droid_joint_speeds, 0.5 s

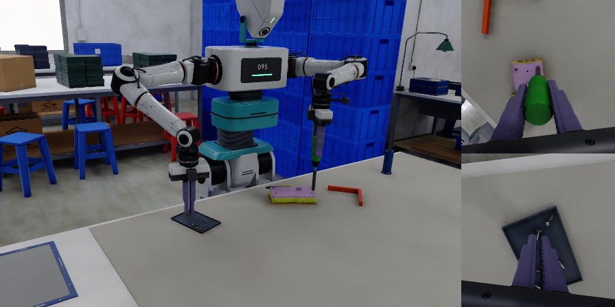R joints 76 84 -111 113 -107 59 -132, 318 -423 796, 0 0 -100, 25 97 0, 6. L joints 94 18 -96 93 -87 85 -43, 448 36 967, 0 0 -100, 88 -47 0, 32. Torso joints 409. Base. Camera 1428 -1003 1401, -79 53 -31, 55 83 3

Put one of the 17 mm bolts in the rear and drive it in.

[-0.07, -0.06, -0.03, -0.06, -0.03, -0.09, 0.02, 0.94, 0.00, 0.00, 0.00, 0.00, 0.00, 0.00, 0.00, 1.00, 0.000, 0.000, 0.000, 0.000]
